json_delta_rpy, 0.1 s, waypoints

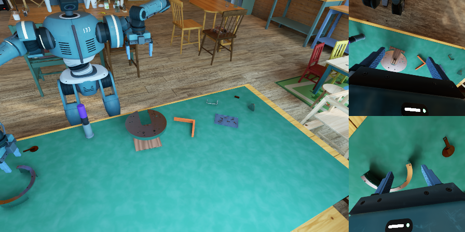R 537 -389 90, 0 0 -100, -93 36 0, 75. L 303 286 379, 0 0 -100, 0 100 0, 110. Base. Camera 1315 -30 876, -66 36 -66, 44 90 6

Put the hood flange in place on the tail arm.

{"right": {"position": {"x": -1.2, "y": 4.1, "z": -1.0}, "rotation": {"roll": -0.1, "pitch": -0.3, "yaw": 0.1}, "grip": 0.34}, "left": {"position": {"x": 0.3, "y": 0.0, "z": -0.4}}, "base": {"forward": 0.3, "left": 0.2, "turn_left": 0.0}}
